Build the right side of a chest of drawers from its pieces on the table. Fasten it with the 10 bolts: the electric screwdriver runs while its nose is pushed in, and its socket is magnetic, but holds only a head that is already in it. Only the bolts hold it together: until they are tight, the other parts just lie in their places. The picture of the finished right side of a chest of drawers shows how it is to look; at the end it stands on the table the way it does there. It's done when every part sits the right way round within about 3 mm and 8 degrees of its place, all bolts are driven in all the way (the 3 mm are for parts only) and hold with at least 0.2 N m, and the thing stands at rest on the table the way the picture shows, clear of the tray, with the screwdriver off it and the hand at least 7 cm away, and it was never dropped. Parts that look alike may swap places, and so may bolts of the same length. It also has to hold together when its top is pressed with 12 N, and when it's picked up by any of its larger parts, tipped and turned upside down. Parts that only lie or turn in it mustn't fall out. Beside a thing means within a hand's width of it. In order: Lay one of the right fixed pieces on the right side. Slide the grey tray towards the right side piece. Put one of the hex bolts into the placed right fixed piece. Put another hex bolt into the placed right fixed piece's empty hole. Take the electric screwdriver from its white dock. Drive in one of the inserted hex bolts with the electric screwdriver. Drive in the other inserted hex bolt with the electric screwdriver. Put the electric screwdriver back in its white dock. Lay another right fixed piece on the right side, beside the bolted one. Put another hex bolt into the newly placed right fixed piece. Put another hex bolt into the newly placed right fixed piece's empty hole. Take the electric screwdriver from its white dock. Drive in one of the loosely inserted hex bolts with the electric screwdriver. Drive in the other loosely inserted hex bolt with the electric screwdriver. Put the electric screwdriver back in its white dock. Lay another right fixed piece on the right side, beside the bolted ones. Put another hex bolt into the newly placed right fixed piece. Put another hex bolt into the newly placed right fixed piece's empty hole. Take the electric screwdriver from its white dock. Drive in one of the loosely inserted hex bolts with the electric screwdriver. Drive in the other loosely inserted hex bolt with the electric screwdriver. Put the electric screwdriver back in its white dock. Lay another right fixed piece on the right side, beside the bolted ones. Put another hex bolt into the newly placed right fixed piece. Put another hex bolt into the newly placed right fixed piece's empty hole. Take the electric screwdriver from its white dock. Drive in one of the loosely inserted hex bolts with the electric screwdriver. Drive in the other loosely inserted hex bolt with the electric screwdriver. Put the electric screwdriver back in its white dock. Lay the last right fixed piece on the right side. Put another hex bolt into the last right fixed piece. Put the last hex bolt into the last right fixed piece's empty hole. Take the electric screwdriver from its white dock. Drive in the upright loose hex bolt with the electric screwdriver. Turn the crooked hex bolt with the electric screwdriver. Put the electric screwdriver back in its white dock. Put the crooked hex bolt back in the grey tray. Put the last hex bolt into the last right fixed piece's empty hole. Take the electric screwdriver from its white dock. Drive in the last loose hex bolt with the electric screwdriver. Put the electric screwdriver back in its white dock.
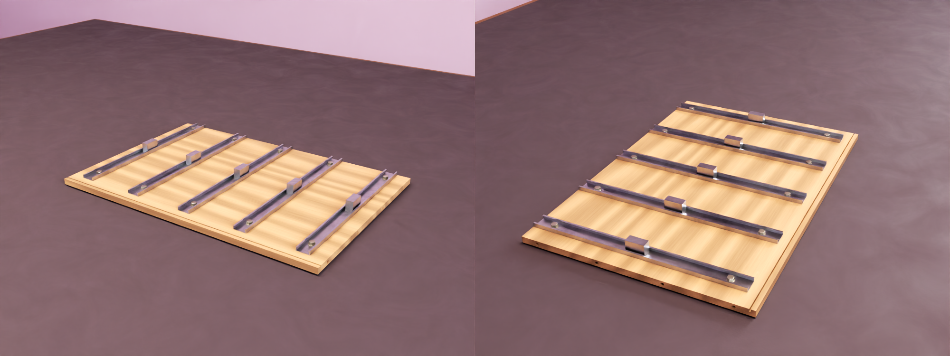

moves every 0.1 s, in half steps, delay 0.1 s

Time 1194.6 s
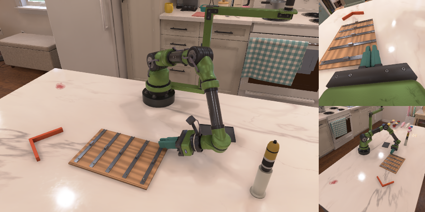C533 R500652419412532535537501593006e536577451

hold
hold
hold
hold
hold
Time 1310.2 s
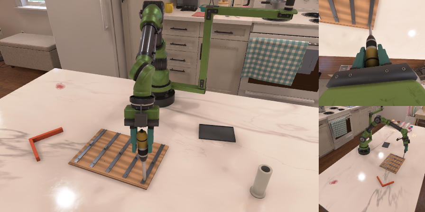C533 R487621377498595469600502497035e495542468

hold
R499498494
R499498485
R500498482
R500498484
R501496488
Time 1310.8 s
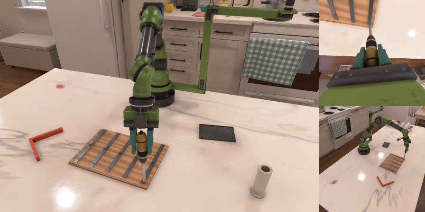C533 R486620374498595469600501497035e495543466

hold
hold
hold
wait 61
R507500497505500505500
R513500497508500510500
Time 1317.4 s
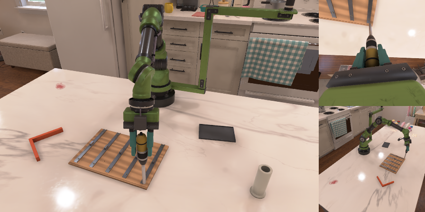C533 R486620373497595469600502497035e495544465

R519500496512502513500
R520500494513502515500
R522504495515502518500
R518506494513502517500
R516506493512502513500
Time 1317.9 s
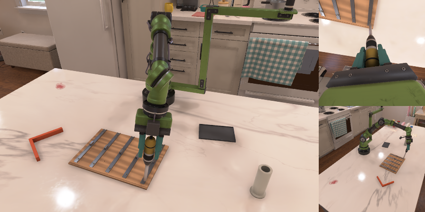C533 R492621371484597481599516496035e501549459

R513504497510502510500
R509502498
R502500498502500502500
hold
hold
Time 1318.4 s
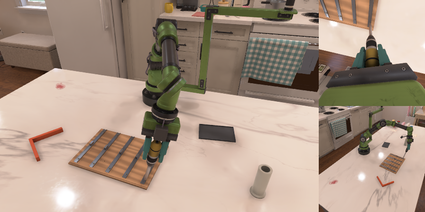C533 R494622370477596486597523497035e505554455

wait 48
R500500502
R500504502
R498506502
R498506502
R500504502
hold
